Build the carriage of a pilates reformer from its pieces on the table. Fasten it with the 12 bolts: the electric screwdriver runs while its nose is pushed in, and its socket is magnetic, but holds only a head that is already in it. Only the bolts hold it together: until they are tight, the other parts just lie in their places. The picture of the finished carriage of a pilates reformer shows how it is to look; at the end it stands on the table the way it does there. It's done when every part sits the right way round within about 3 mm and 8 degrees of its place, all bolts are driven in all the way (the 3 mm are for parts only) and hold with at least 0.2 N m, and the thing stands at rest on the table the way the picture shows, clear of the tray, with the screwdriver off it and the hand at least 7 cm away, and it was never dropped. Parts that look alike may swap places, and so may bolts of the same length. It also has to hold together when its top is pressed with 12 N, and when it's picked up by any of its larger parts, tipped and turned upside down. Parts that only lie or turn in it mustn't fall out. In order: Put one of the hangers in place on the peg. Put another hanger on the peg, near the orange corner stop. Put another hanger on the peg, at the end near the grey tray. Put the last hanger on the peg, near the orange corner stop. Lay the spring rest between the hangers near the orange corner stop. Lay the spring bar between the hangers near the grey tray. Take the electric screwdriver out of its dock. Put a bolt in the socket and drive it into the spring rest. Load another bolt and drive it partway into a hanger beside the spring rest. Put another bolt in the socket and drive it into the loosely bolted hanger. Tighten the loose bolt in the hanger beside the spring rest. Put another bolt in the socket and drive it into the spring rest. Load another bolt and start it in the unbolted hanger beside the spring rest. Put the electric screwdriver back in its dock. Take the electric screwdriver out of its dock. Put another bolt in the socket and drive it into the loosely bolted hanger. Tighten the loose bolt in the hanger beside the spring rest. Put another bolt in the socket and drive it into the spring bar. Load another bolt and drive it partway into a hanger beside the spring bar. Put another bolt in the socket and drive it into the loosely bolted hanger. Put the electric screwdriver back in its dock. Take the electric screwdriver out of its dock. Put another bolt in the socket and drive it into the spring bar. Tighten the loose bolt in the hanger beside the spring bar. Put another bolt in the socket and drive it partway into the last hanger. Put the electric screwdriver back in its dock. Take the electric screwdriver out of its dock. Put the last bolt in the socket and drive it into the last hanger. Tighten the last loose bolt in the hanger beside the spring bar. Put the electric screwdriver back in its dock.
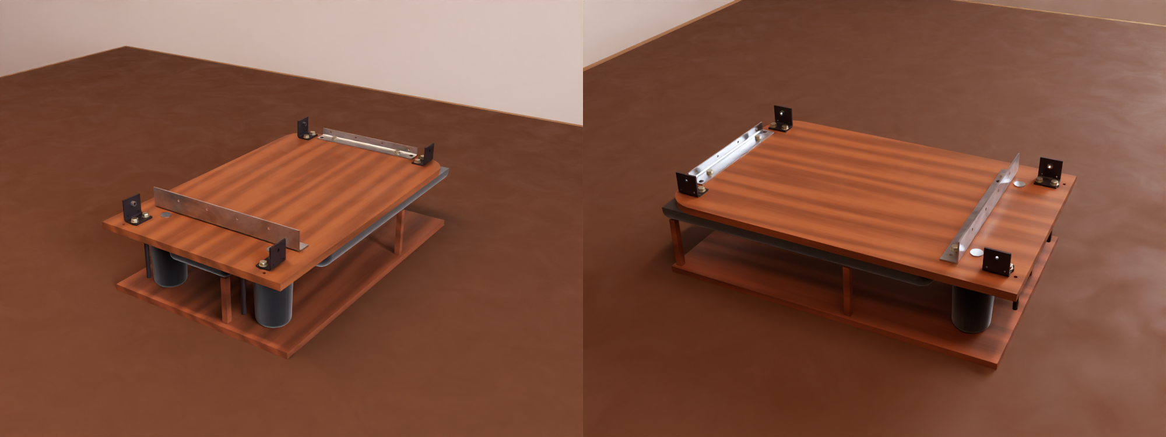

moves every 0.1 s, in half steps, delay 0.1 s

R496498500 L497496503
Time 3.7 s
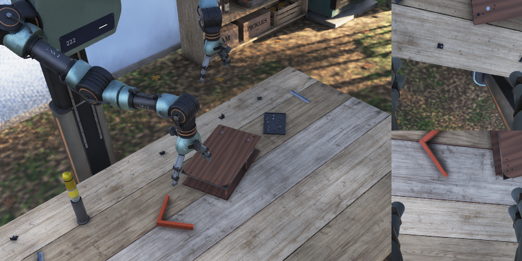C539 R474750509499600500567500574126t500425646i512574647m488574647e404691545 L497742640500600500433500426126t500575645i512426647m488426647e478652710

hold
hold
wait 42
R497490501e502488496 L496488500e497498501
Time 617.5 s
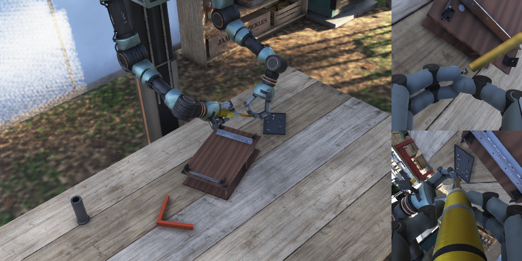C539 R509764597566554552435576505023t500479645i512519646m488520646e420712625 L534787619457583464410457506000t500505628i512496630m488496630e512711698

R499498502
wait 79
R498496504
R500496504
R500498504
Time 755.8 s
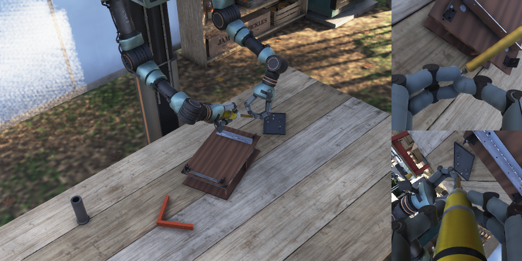C539 R511765595563553557434575503024t500480645i512520646m488521647e425710620 L535788619457583464410457506000t500505628i512496629m488496630e512711698

hold
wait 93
R498496504
hold
R500496504
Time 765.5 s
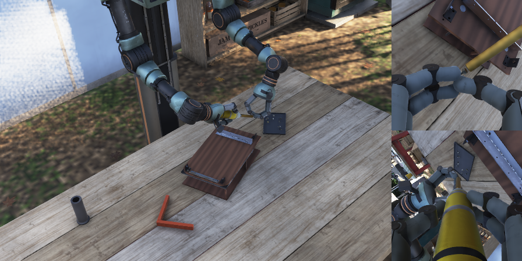C539 R511764595563553557434575503024t500480645i512520646m488521647e425710620 L535788619457583464410457506000t500505628i512496629m488496630e512711698

hold
hold
R499498502
R500498504495496496500
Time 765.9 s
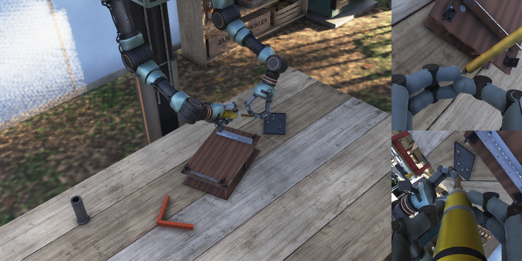C539 R511765596563553557434575503024t500480645i512520646m488521647e426710620 L535788619457583464410457506000t500505628i512496629m488496630e512711698

R502498505487490488500
R500500504482484482500
R500500504480482481500 L497498501
R500498504480482481500
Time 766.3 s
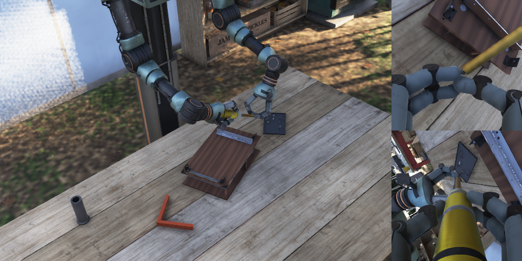C539 R512765596563553557443581487024t500480645i512520646m488521647e426710621 L535788620457583464410457506000t500505628i512496630m488496630e512711698

R500498504478480480500 Li500502500
R500500504480480481500
R500498504480482481500
R500496504480482481500
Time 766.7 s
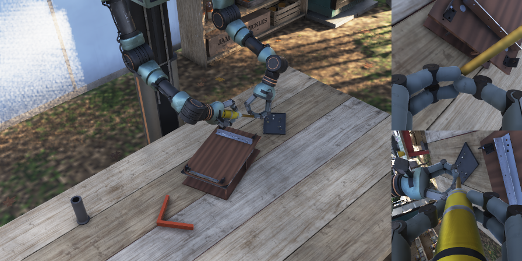C539 R512765597562553557459585466023t500480644i512520646m488522647e426710621 L535788620457583464410457506000t500505628i512496630m488496630e512711698

R500496504480482481500
R500498504487488488500
R498498504505504504500
R499498502519516517500
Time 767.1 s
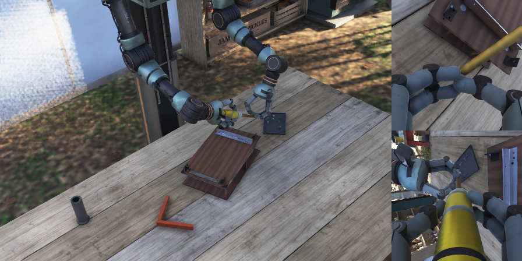C539 R512765597562553557467584457023t500480644i512520646m488522647e427710621 L535788620457583464410457506000t500505628i512496630m488496630e512711698

R499498502524520521500
R499498502526522521500
R499498502525522523500
R499498502525522523500
